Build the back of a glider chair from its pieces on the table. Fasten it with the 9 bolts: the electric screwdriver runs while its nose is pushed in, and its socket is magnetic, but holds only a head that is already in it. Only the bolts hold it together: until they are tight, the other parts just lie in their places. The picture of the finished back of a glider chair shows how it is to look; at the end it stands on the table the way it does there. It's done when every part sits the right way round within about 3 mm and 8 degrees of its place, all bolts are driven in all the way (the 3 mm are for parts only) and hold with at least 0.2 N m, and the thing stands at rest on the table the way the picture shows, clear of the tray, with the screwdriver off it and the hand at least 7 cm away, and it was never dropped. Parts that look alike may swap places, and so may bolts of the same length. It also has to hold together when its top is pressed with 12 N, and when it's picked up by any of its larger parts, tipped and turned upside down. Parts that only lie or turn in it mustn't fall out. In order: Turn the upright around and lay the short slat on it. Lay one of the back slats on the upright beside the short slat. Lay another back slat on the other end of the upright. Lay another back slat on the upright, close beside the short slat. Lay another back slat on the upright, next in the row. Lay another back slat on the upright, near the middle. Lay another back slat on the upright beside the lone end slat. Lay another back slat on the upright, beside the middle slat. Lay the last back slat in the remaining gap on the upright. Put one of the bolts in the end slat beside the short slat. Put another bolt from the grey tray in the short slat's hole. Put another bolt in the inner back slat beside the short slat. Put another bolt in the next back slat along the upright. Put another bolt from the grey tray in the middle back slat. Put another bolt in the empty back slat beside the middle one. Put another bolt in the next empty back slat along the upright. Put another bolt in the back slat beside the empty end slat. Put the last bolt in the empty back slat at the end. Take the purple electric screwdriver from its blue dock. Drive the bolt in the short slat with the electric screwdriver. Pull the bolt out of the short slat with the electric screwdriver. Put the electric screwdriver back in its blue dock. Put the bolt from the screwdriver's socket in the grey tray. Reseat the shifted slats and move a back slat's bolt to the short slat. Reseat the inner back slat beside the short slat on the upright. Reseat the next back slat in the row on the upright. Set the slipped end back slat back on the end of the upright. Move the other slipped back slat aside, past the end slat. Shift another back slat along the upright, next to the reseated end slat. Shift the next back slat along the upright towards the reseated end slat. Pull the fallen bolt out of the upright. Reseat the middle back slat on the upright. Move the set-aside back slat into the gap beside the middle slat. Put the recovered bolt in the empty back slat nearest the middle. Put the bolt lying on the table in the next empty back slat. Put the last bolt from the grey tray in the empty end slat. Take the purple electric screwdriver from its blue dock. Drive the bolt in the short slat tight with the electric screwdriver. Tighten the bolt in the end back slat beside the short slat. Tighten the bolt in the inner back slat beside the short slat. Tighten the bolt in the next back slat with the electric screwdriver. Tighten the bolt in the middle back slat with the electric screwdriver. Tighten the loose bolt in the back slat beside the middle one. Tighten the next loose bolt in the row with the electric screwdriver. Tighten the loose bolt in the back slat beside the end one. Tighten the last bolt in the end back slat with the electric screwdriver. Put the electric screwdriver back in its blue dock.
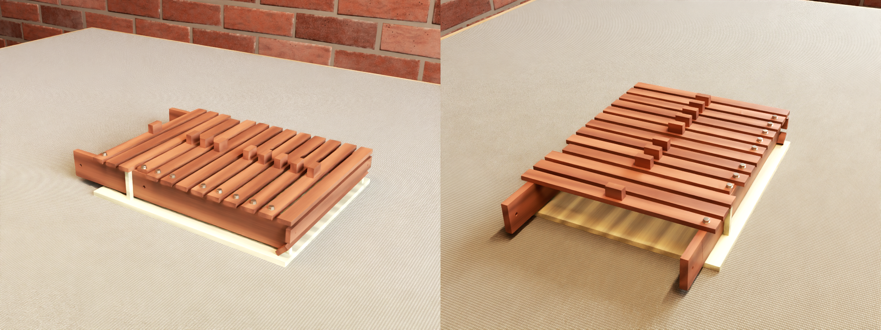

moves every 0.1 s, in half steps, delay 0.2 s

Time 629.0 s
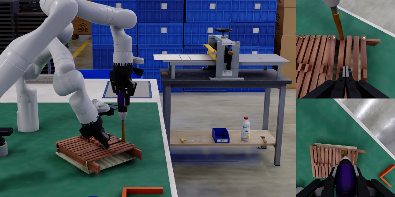C514 R475610675500600502568501426034e429516614 L459648657533585542568510427000e412542690

hold
hold
hold
hold
hold
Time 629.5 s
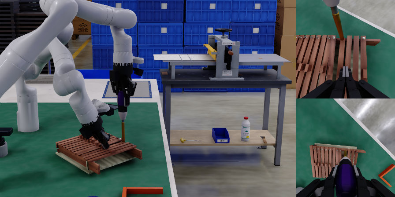C514 R475609675500600502568501426034e428516614 L459648657533585542568510427000e412542690

hold
hold
hold
hold
hold
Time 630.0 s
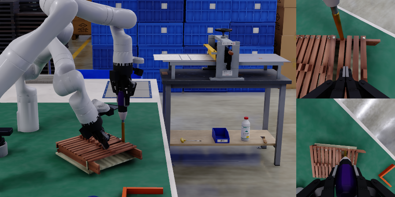C514 R475610675500600502568501426034e428516614 L459648657533585542568510427000e412542690

hold
hold
hold
hold
hold
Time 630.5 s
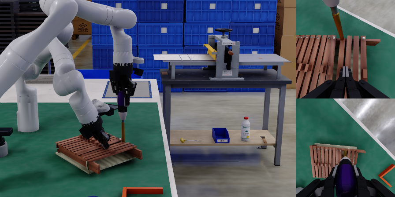C514 R475609675500600502568501426034e428516614 L459648657533585542568510427000e412542690

hold
hold
hold
hold
hold
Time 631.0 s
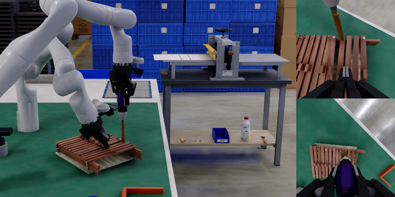C514 R475610675500600502568501426034e428516614 L459648657533585542568510427000e412542690

hold
hold
hold
hold
hold
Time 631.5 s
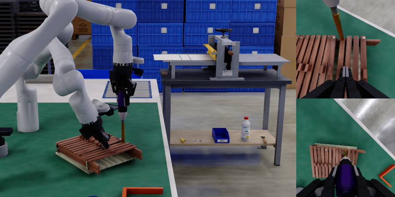C514 R475610675500600502568501426034e428516614 L459648657533585542568510427000e412542690

L500504502
hold
hold
hold
hold
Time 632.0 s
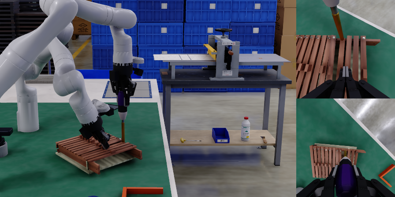C514 R475610675500600502568501426034e428516614 L459648657533585542568510427000e412542690

hold
hold
R498498500
hold
hold
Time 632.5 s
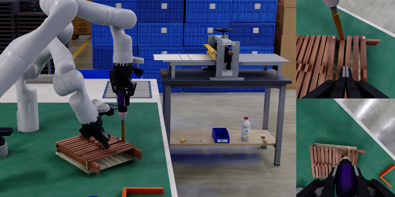C514 R475610675500600502568501426034e428516614 L459648657533585542568510427000e412542690

hold
hold
hold
hold
hold
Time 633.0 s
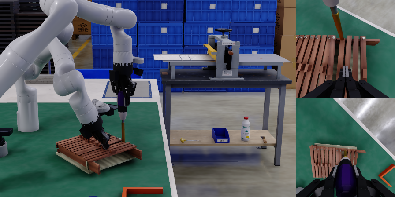C514 R475609675500600502568501426034e428516614 L459648657533585542568510427000e412542690

hold
hold
hold
hold
hold
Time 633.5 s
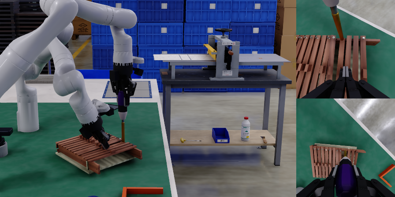C514 R475610675500600502568501426034e429516614 L459648657533585542568510427000e412542690

hold
hold
hold
hold
hold
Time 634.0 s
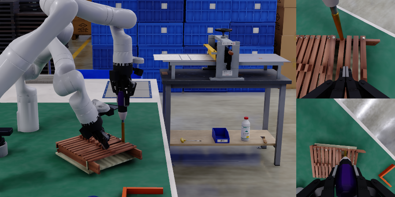C514 R475609675500600502568501426034e428516614 L459648657533585542568510427000e412542690

hold
hold
hold
hold
hold
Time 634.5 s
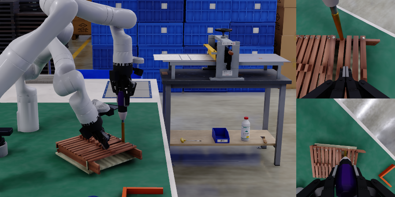C514 R475609675500600502568501426034e428516614 L459648657533585542568510427000e412542690

hold
hold
hold
hold
hold
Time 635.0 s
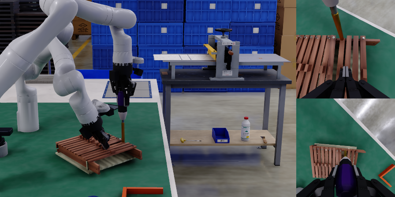C514 R475610675500600502568501426034e428516614 L459648657533585542568510427000e412542690

hold
hold
hold
hold
hold
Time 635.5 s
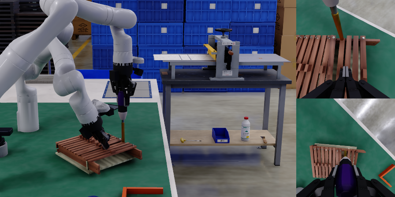C514 R475609675500600502568501426034e428516614 L459648657533585542568510427000e412542690

hold
hold
hold
hold
hold
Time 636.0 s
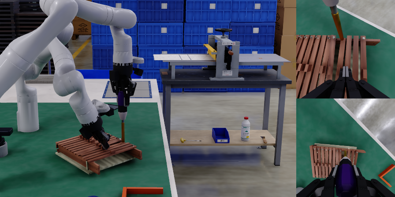C514 R475609675500600502568501427033e428516614 L459648657533585542568510427000e412542690

hold
hold
hold
hold
hold
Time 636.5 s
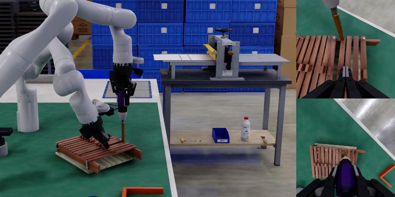C514 R475609675500600503567502426034e428516614 L459648657533585542568510427000e412542690

R492506503495500495464
R502494498495500495500
hold
hold
hold
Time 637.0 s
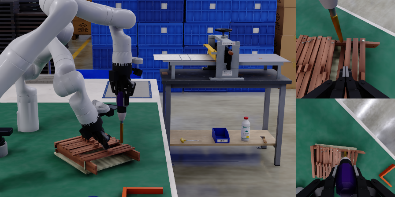C514 R474610675500600502568501427033e428516614 L459648657532585542568510427000e412542690

hold
hold
R502498502
R502496500
R500496500
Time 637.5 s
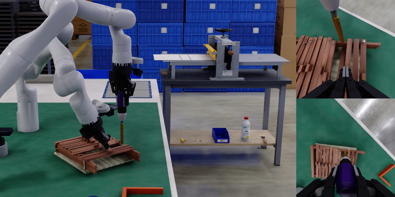C514 R474610675500600501568500427033e428516615 L459648657532585542568510427000e412542690

hold
R500498500
R500496500
R500496500
R500498500
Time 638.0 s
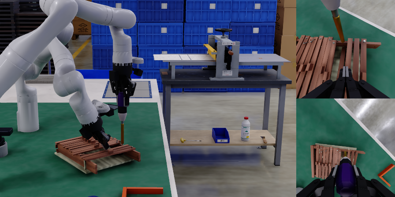C514 R475610675501600501568500427033e428516615 L459648657533585542568510427000e412542690

L500502498
R500504500 L500502500
L500502500
R502504500 L500504500
R501502504 L500504500e493500495
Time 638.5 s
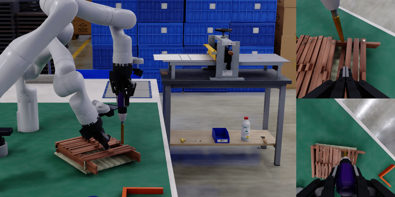C514 R475610675500600501568501427033e428516615 L459649657532585542568510427000e412543690

R500504502 L500504502
R500506502 L500502500
R500506502 L500502500
R500508502
R500510500 L500504500
